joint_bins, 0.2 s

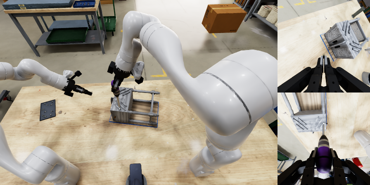R joints 101 25 80 92 -44 72 -120, 359 72 339, 10 36 -93, -97 26 0, 33. L joints -61 48 -65 114 3 37 40, 469 265 168, 14 -63 -76, -60 -66 44, 2. Camera -84 -5 821, 63 -4 -77, -7 -100 0

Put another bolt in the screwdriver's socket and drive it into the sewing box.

128 128 128 128 128 128 128 65 125 143 108 133 144 119 163 0
